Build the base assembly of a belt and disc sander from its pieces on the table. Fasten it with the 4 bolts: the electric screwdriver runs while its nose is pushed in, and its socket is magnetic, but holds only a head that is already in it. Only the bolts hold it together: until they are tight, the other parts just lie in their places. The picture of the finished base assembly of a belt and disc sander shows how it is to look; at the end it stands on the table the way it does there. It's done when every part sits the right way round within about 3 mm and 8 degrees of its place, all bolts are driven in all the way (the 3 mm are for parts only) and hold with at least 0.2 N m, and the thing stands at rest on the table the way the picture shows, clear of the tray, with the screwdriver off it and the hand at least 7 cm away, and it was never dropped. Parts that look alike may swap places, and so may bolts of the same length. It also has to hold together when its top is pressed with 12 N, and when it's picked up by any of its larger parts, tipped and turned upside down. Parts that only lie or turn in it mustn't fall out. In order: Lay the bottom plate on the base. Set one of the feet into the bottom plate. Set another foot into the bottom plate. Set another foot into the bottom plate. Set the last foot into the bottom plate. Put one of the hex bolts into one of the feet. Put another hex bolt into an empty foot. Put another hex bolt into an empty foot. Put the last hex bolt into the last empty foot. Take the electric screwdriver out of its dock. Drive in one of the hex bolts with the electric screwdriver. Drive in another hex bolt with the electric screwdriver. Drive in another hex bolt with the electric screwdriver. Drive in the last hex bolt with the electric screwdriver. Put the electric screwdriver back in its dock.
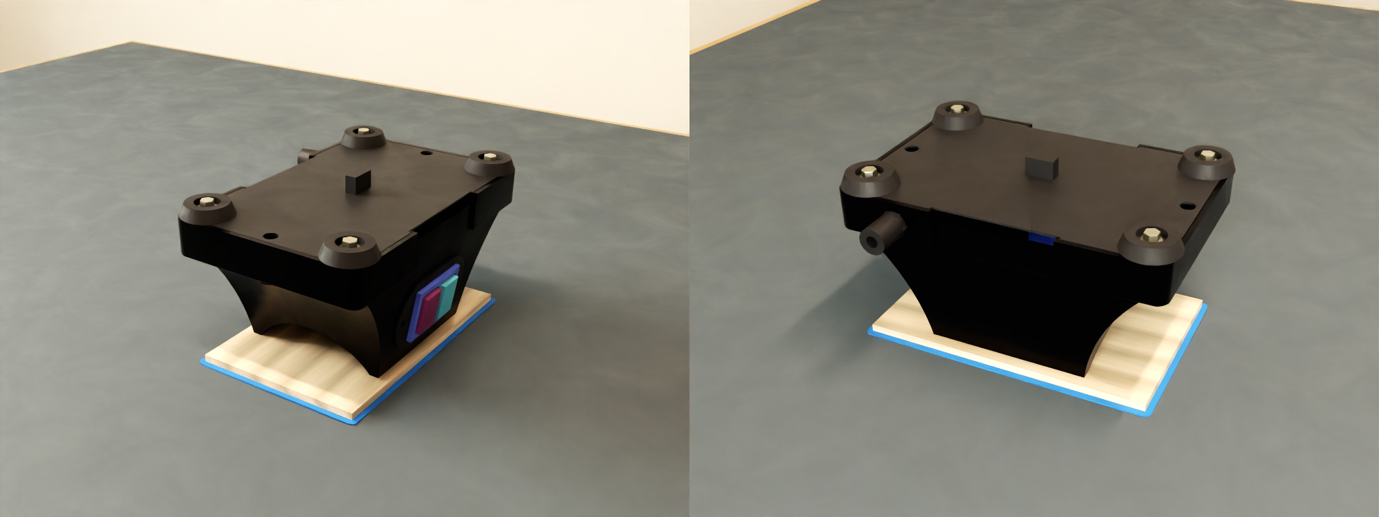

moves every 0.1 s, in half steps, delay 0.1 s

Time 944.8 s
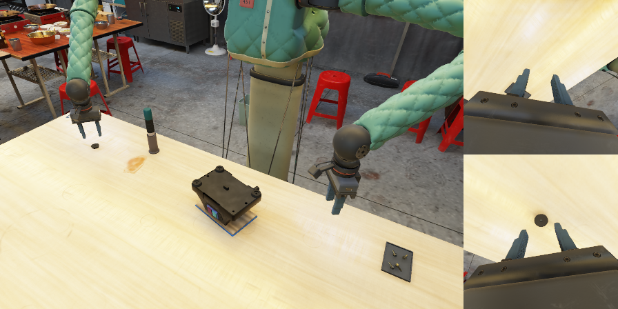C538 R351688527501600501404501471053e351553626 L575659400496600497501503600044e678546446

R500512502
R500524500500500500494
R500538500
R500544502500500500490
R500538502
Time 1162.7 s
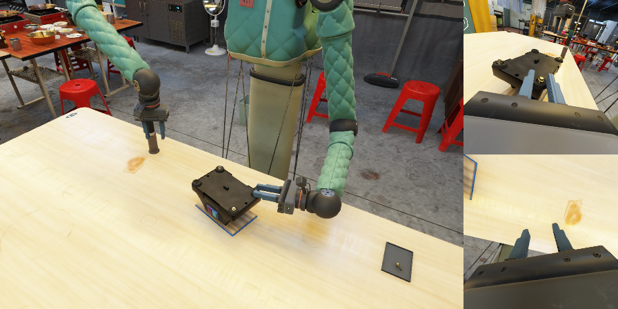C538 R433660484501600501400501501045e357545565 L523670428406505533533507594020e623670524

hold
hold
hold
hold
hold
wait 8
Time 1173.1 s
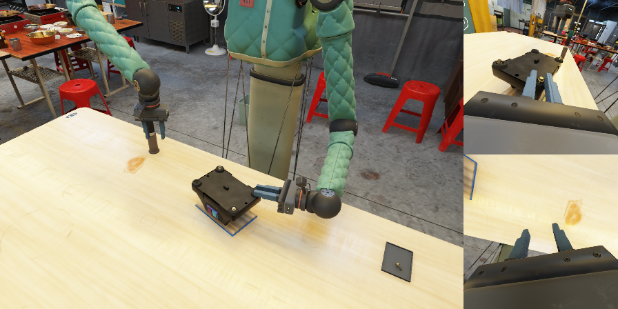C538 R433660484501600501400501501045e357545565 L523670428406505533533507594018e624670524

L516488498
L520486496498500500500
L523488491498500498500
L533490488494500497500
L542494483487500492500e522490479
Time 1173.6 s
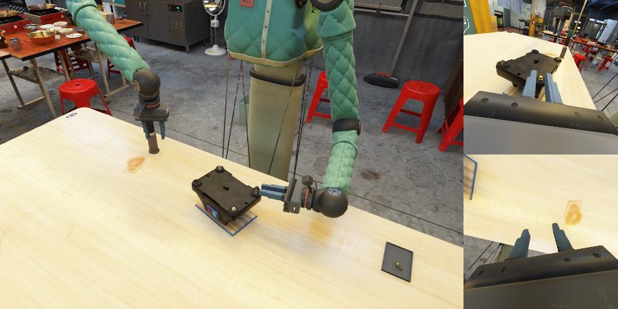C538 R433660484501600501400501501045e357545565 L528668426406506533533507594018e627668523

L554504479480500484500
L567510473473502479500
L579516468467504476500
L586520463462504472500e560466466
L586518463462506470500
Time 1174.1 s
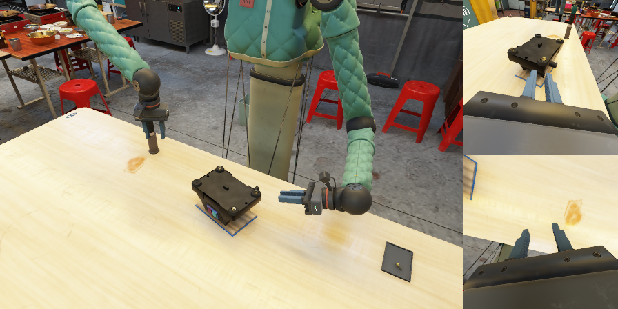C538 R433660484501600501400501501045e357545565 L544670419409527531537522590018e640662518

L586516461464510470500
L584518463464512470500e556458463
L586520463464512468500
L584518463466512468500
L586516463468514468503e552452465
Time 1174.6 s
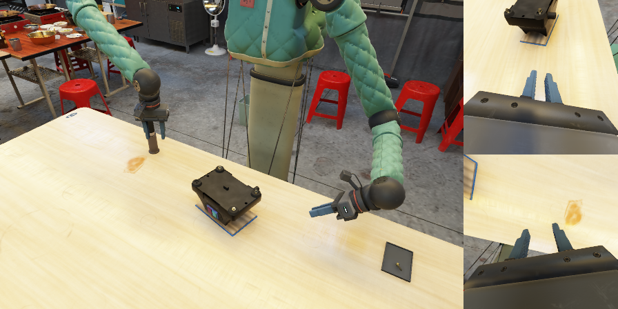C538 R433660483501600501400501501045e357545565 L568676408424561523553539575018e658651510

L592516462469518466500
L592518460469518466495e546450466
L590518459471518465500
L586516461473520465500e538452467
L588512463475522463500
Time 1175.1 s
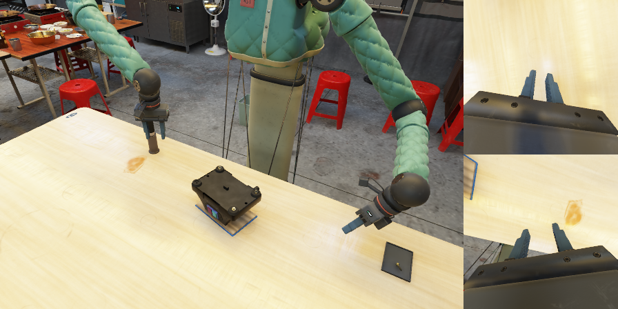C538 R433660483501600501400501501045e357545565 L593682396450586511576537553016e674637504

L586512465477522463500e532450468
L588512461477522463500
L586514461479522462500e522454467
L575510468486518468500
L563506474488516471500
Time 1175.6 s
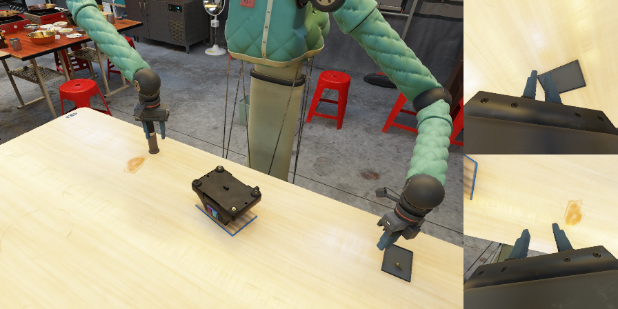C538 R433660483501600501400501501045e357545565 L618686384484599498595516528016e685622497

L544500480492512481500e503482479
L525498491495506489500
hold
hold
hold
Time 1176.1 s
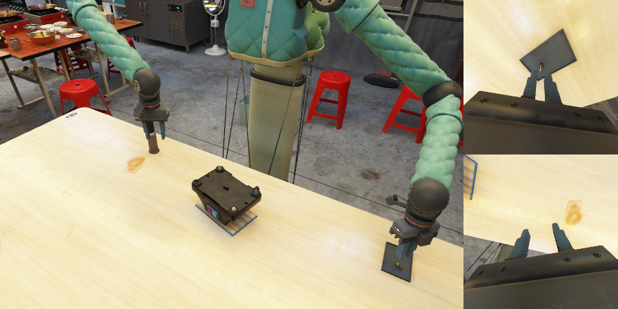C538 R433660483501600501400501501045e357545565 L628688379499600493598502519016e688616494

L500496502
hold
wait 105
L499504504
L499514506
L499526506
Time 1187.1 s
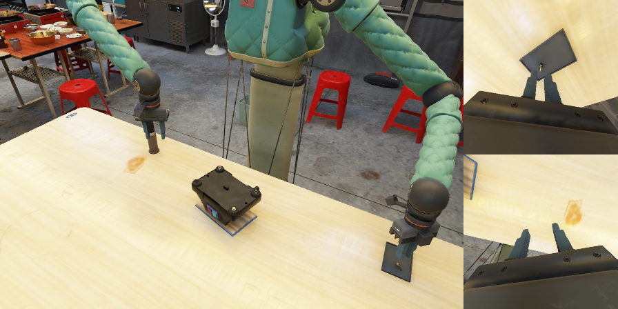C538 R433660483501600501400501501045e357545565 L628688379499600493598502519016e688616494

L499538508
L499538508e478528499
L501530506
L500516504
L499506504
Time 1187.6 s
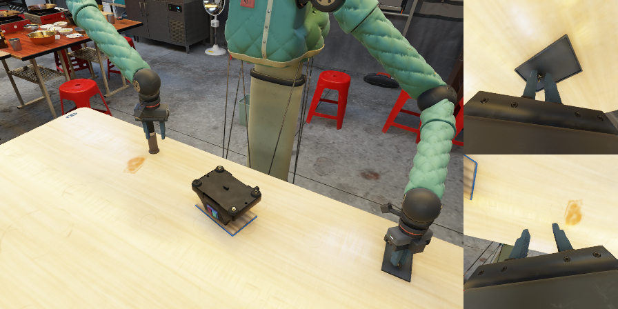C538 R433660483501600501400501501045e357545565 L628698380499600493598502519016e685620495

hold
L500498502
L500498502500500500484
hold
L500496502
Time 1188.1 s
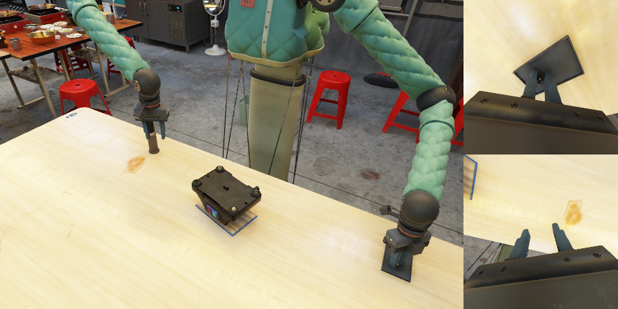C538 R433660483501600501400501501045e357545565 L628700380499600493598502519012e685621495

hold
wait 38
L500492502
L500488504
L500482504
L500476504
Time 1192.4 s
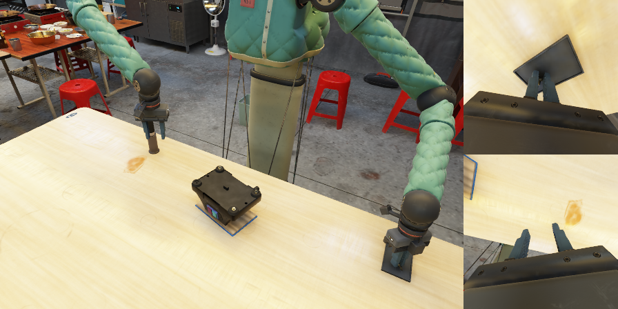C538 R433660483501600501400501501045e357545565 L628699380499600493598502519011e685620495

L499472504
L491470505504500500500e490502487
L475468509508502499500
L457466513510504499500
L438466520514506496500e467512462
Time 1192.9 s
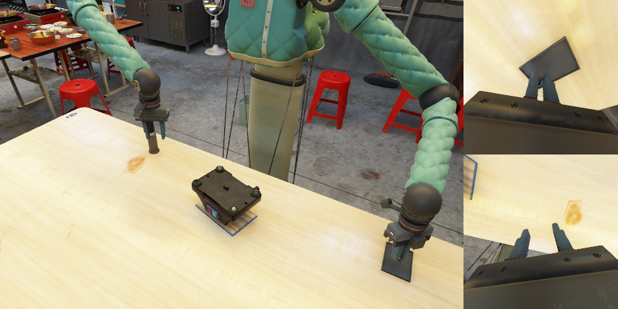C538 R433660484501600501400501501045e357545565 L626692381500600496598501518011e686618494

L422468524520506496500
L412470525522506497500e441526447
L412468525524506499500
L411466527524508499500e433528448
L411466527522508499500e444504438
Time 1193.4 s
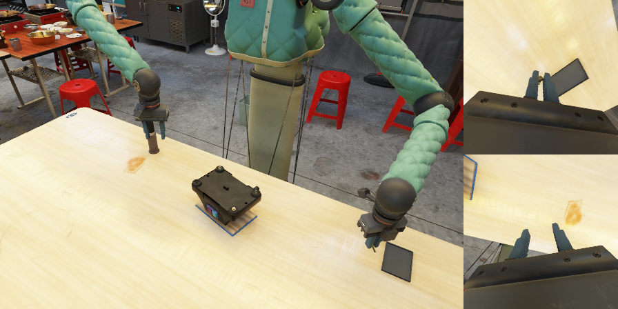C538 R433660483501600501400501501045e357545565 L605684387503599513599496512011e676622483

L409466530524506499500e458474423
L413464529524506499500e461458414
L413464529524508499500e456460419
L413464529524506501500e448464424
L413468529522506501500e442468427
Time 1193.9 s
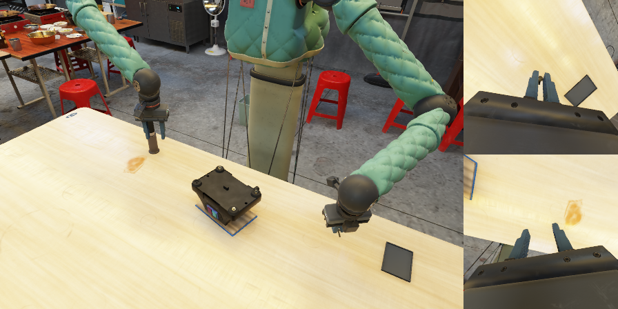C538 R433660483501600501400501501045e357545565 L580676394506594534600492503011e666615464

L413470529522506501500e439470429
L409468530524506501500e431470430
L411470527524506501500e425470433
L411472529524504501500e424472437
L407472532525504503500e418472438
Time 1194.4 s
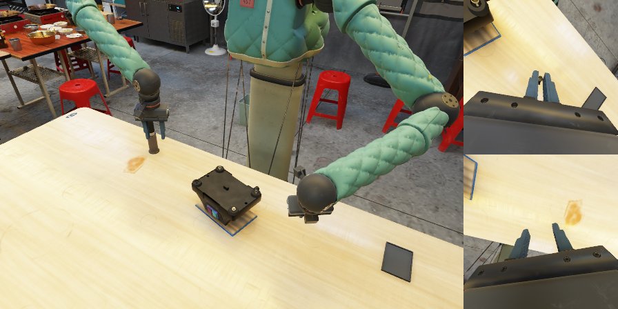C538 R433660483501600501400501501045e357545565 L556668401509584554600492495011e651605447

L411476527523504503500e414470442
L408478526523506503500e406468443
L408478526525506503500e401470446
L407480528525504503500e398480454
L407482530525504503500e393492465
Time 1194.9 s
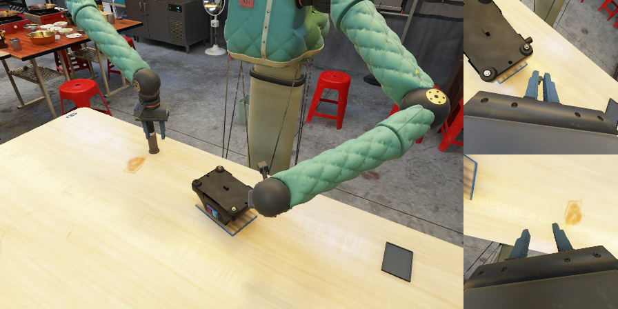C538 R433660483501600501400501501045e357545565 L531663408511569571599496489011e631595432

L407486530525504503500e390502473
L409490530523504503500e388502478
L409494530523504503500e387504484
L407498528525502505500e378506489
L410504525525502505500
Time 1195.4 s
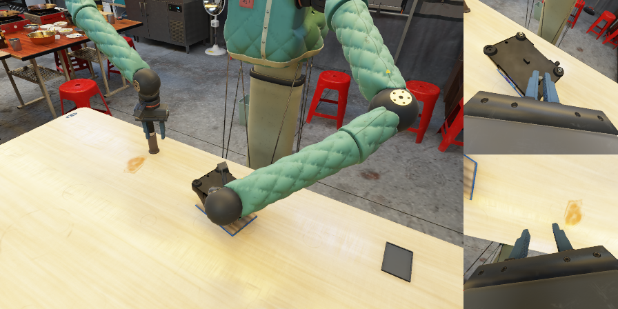C538 R433660483501600501400501501045e357545565 L505660416513551585599502484011e605593424

L412508521523504505500e372526508
L416512521523502503500e370516510
L426510517519502504500
L438510518515502504500
L460508515510500503500
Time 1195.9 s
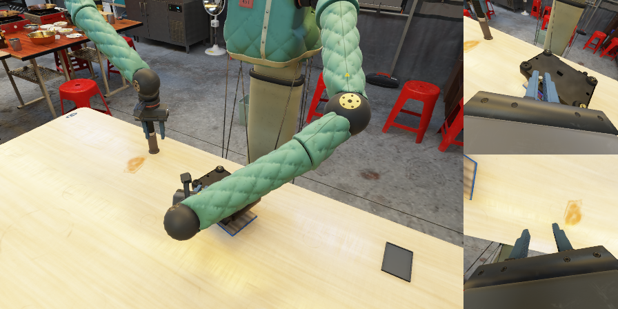C538 R433660483501600501400501501045e357545565 L481663421513531594598509483011e577597426

L477502511506500501500
L493498505
hold
hold
hold
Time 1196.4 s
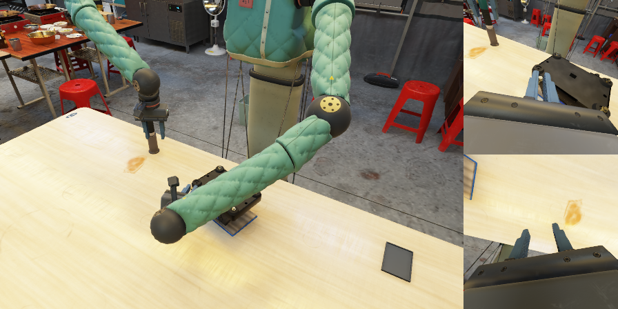C538 R433660484501600501400501501045e357545565 L474665423514526595598511483011e569600428

L502498502
hold
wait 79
L505496505
L506496513
L505496524
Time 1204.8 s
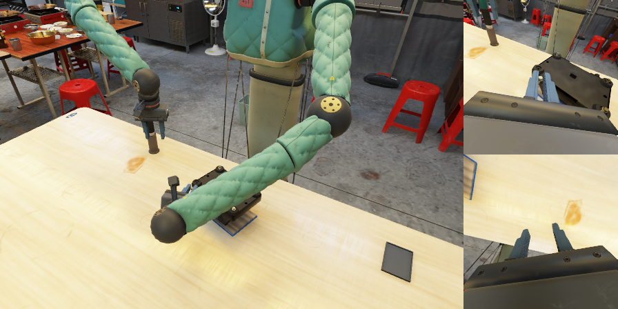C538 R433660484501600501400501501045e357545565 L474665424514527595598511483011e569600428

L505498538e495506505
L506498550
L506498552502500498500
L508502545
L506506533
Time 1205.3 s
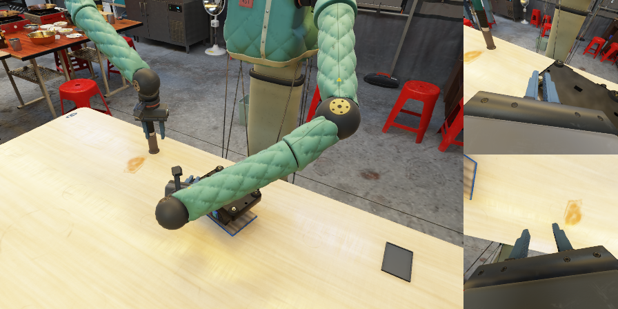C538 R433660484501600501400501501045e357545565 L475665435514526596598510483011e575601428

L505508524
L504508514
L503504506
L502500504
hold
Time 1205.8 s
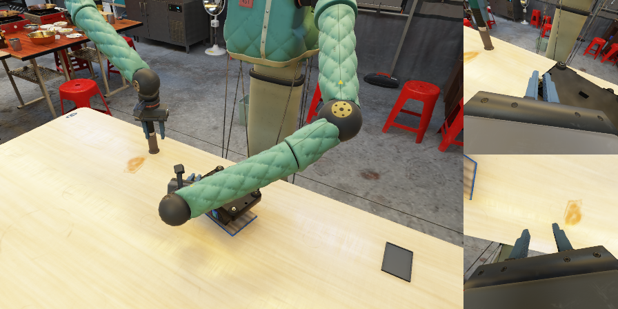C538 R433660484501600501400501501045e357545565 L476667439514526596598510483011e577603429

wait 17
L502498500498500500500
L502500500
hold
L504500501
L504500501
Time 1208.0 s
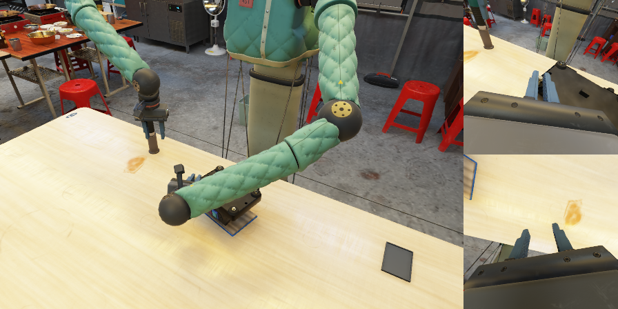C538 R433660484501600501400501501045e357545565 L476668439514526595598510483011e577603429

L502500502
L502500502
L504500501
L504502501
L502502502
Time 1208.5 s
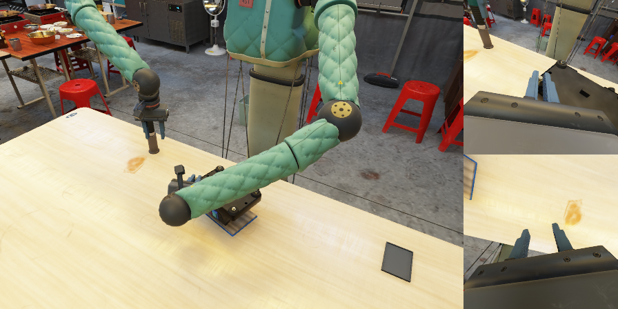C538 R433660484501600501400501501045e357545565 L476669439514526595598510483011e577604429

L502502502
L502502502
hold
L504500501
hold
